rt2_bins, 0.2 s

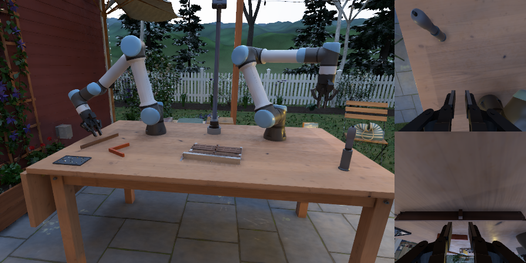R 303 -729 60, 19 55 -82, -94 33 0, 30. L 338 573 290, -1 0 -100, -13 -99 0, 18. Camera 1563 51 470, -95 -11 -28, -12 99 1

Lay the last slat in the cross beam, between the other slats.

0 128 128 126 128 128 128 157 128 128 128 128 128 128 202
